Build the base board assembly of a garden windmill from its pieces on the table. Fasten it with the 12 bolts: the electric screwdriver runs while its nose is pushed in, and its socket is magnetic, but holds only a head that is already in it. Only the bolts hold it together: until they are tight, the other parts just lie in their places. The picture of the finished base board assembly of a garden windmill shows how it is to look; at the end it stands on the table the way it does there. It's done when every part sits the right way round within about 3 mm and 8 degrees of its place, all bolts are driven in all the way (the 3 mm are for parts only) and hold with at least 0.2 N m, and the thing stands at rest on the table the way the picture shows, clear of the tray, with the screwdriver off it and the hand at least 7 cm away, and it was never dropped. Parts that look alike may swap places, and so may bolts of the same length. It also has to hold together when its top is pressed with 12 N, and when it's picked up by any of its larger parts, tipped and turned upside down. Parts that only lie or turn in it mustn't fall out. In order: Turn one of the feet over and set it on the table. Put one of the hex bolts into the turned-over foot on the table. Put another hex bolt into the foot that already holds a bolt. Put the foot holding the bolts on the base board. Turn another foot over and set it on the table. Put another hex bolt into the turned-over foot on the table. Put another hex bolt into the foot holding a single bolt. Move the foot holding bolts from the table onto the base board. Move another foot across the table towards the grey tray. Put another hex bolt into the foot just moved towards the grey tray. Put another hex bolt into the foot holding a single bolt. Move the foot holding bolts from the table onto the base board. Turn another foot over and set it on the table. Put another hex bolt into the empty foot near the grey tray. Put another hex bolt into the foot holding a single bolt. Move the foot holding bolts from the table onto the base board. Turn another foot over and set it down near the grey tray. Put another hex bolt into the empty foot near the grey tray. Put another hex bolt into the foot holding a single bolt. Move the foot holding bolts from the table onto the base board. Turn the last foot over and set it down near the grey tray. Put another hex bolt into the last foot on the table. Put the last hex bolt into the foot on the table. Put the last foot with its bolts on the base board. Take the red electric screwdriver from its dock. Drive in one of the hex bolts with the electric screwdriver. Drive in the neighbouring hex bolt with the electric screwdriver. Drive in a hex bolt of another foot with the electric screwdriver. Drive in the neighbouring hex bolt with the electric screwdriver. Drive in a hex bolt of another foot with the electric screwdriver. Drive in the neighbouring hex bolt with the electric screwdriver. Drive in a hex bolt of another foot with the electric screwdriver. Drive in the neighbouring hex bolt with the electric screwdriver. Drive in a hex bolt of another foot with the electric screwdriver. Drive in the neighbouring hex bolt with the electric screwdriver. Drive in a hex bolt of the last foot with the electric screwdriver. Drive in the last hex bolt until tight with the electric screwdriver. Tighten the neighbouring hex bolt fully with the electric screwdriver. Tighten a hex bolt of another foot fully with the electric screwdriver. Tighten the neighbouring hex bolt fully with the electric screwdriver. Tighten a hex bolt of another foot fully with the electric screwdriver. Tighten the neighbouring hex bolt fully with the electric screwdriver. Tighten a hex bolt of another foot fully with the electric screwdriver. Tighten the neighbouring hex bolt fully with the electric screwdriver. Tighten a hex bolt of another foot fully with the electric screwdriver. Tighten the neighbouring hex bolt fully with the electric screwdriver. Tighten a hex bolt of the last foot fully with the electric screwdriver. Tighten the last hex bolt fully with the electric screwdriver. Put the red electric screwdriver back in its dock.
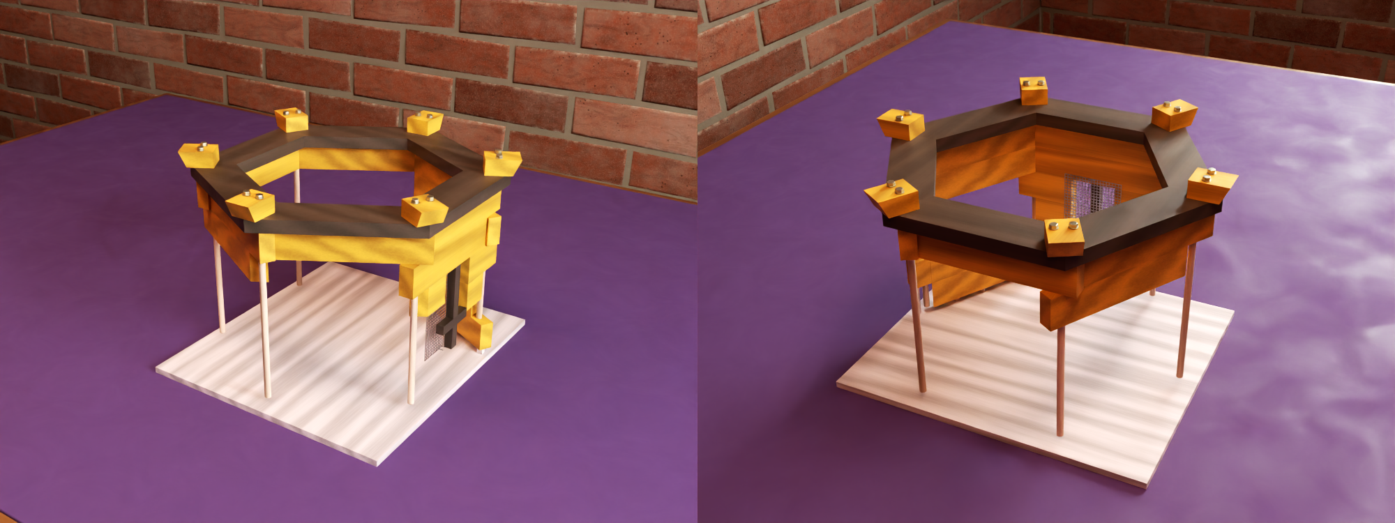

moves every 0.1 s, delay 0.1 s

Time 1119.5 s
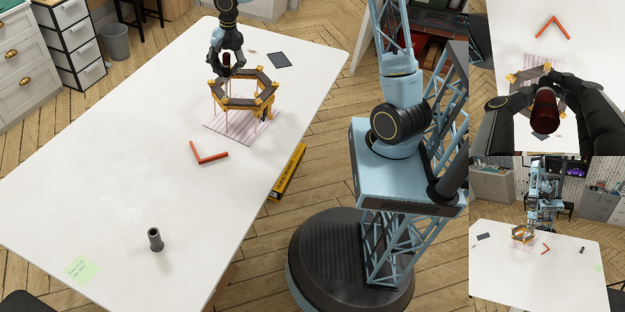C547 R494698552497600500409497542017t500476675i530510675m500516677r470595676e594579517

R500496500
hold
R500497500
R500497499
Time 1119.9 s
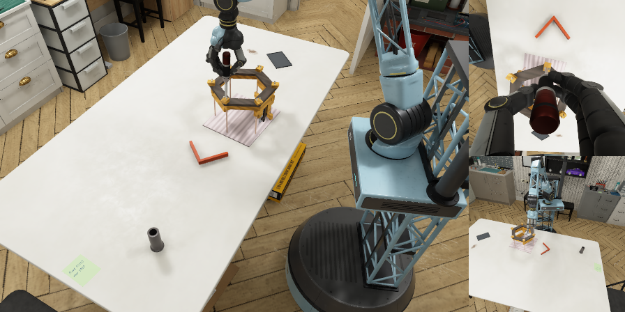C547 R494698552497600500409497542017t500476675i530510675m500516677r470595676e595579517

R500496499
hold
hold
hold
